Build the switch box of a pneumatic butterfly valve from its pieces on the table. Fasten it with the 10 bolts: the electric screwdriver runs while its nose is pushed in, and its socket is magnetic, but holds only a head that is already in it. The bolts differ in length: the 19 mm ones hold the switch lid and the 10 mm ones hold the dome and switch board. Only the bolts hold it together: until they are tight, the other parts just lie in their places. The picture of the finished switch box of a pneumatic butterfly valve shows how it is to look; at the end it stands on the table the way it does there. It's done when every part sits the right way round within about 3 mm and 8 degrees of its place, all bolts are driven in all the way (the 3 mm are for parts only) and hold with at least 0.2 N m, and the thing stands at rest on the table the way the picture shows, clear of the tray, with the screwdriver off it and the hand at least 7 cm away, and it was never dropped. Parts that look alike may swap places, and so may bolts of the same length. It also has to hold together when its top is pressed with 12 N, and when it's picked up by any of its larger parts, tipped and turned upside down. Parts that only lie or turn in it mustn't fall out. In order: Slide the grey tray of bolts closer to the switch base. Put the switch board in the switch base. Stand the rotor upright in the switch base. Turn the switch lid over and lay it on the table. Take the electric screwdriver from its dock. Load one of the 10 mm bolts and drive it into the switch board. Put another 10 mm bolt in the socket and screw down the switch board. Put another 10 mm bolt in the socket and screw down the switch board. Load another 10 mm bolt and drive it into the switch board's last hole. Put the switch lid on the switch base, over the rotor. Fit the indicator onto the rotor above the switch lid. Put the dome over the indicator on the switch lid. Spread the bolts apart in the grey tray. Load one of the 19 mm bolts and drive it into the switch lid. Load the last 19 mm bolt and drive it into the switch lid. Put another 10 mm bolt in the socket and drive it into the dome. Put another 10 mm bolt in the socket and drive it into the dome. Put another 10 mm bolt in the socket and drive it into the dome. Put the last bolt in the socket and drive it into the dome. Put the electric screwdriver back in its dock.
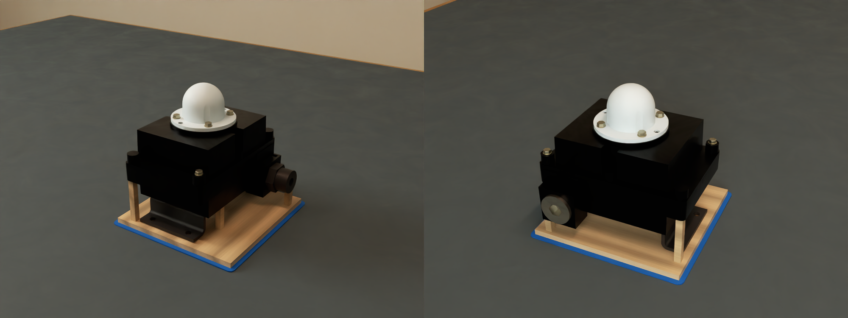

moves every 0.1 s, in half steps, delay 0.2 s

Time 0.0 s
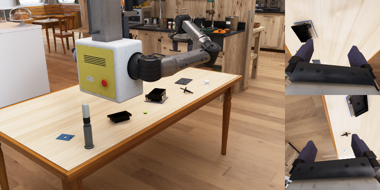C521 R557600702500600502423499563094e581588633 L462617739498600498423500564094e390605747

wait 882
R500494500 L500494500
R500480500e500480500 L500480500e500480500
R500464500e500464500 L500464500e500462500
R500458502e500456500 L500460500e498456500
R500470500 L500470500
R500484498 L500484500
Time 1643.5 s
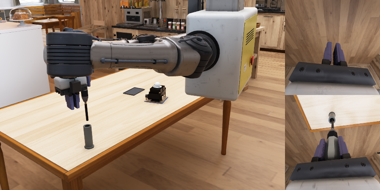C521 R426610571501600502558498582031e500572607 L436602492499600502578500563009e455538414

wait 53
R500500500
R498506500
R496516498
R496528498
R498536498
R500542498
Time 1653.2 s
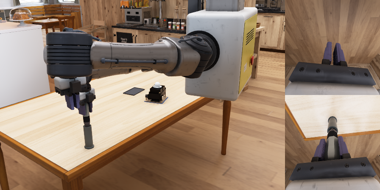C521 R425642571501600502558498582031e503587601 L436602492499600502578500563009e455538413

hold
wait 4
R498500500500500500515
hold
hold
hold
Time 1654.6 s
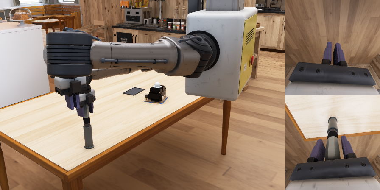C521 R425643571500600502558498582046e502587600 L436602492499600502578500563009e455538414

R500464500
R500448500
R498436500
R500432498
R502444498
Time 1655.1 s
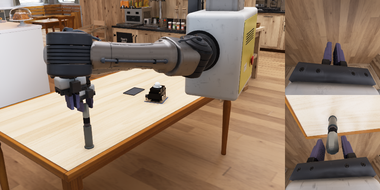C521 R425635571500600502558499582046e502584602 L436602492499600502578500563009e455538413

R502460500
R502480502
R502492500
hold
hold
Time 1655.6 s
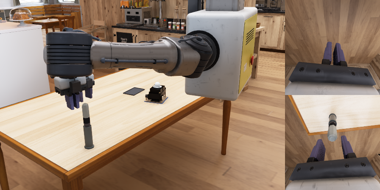C521 R425624571500600502558498582046e501579605 L436602492499600502578499563009e455538413

hold
hold
hold
hold
hold
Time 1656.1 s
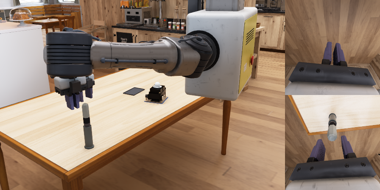C521 R425624571501600502558498582046e502579605 L436602492499600502578500563009e455538413

hold
hold
hold
hold
hold
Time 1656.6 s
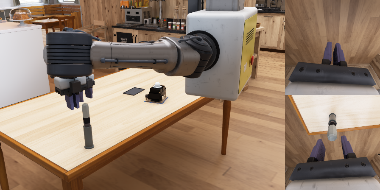C521 R425624571501600502558498582046e502579605 L436602492499600502578500563009e455538414

done
